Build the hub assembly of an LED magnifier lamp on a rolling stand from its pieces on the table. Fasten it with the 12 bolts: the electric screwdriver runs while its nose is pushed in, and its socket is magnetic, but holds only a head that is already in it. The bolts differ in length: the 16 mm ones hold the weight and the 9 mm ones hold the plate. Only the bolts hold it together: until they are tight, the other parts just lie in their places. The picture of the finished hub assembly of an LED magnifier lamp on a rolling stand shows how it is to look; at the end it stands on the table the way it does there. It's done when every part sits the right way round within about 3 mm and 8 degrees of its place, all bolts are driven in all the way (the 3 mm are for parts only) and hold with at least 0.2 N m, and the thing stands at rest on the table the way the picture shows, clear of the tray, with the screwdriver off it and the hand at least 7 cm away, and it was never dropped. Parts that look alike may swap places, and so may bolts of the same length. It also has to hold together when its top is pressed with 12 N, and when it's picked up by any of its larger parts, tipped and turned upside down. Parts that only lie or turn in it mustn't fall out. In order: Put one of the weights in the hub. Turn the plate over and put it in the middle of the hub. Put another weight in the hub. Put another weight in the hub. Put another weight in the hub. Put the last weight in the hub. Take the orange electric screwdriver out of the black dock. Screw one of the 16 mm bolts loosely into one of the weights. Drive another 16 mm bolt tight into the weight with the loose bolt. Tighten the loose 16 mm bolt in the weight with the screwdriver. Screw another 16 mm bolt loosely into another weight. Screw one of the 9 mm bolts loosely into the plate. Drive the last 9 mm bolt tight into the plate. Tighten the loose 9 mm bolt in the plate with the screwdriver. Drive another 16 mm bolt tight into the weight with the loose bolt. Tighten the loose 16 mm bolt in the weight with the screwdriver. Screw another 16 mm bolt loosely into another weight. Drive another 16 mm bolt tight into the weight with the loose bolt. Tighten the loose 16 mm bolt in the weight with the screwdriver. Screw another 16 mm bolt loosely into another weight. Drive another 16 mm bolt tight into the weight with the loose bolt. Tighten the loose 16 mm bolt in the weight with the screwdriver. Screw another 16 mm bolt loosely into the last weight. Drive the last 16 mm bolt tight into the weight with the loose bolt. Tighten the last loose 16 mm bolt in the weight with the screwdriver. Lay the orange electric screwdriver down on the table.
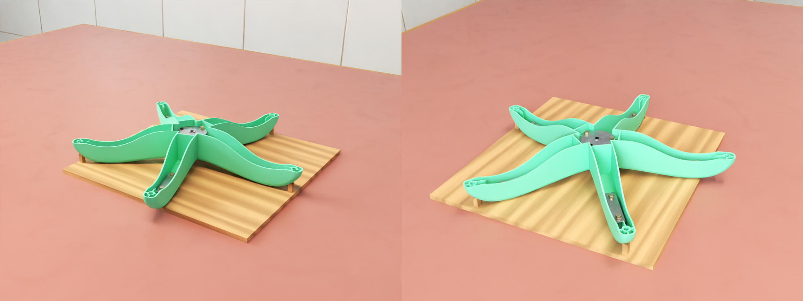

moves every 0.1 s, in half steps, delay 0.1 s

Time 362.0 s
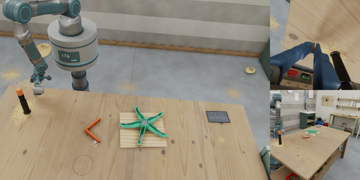C545 R347807543471596492519498402011e361651538

R511480498
R521474496500502498500
R531478496
R550484493498504498500
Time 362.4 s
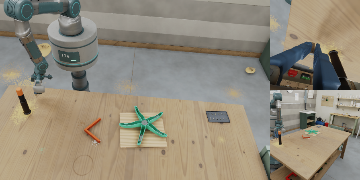C545 R350803542472596492519498402011e363648539

R571490489496506499500
R588492487494508499500
R598494485494506497500
R601494486492506497500
